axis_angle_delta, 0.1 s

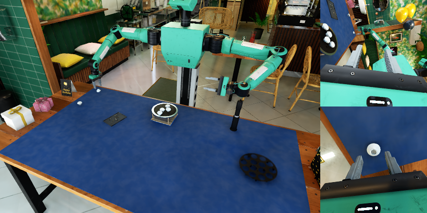R 312 -712 53, 0 0 -100, 99 -16 0, 52. L 463 281 350, 2 -100 0, -35 -1 94, 52. Base. Camera 1598 478 915, -76 -34 -55, -40 91 0

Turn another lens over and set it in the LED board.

right position: 0.0 0.1 -0.9
left position: 0.0 0.0 0.0; rotation: -1.00 -0.03 -0.02 0.1
base: 0.0 0.0 0.0
